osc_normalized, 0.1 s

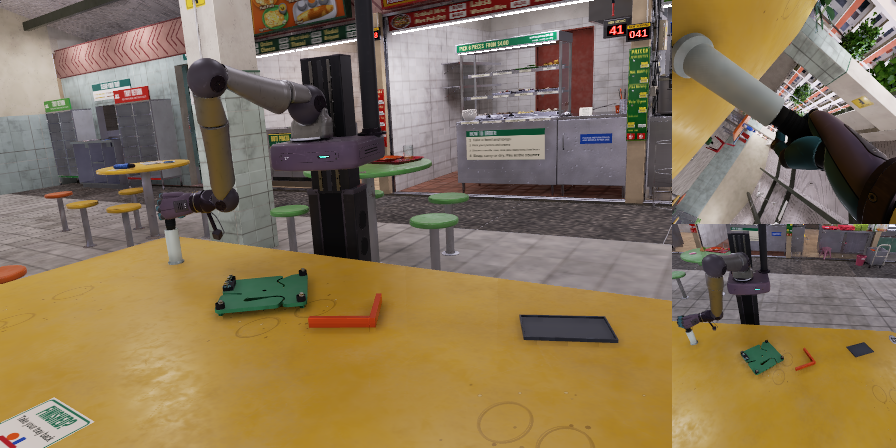R 280 -410 153, -47 -88 -7, 88 -47 -3, 0, tips 34 63 104, 20 37 68, 6 36 67, -10 33 62, -22 33 59. Base. Camera 1481 742 421, -88 -42 -22, -41 91 -8

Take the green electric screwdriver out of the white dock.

[0.000, 0.000, 0.000, 0.000, 0.000, 0.000, 1.00, 0.000, 0.000, 0.000, 0.003, 0.009, -0.007, -0.008, 0.016, -0.010, -0.001, 0.016, -0.009, 0.003, -0.008, 0.000, 0.000, 0.000, 0.000]
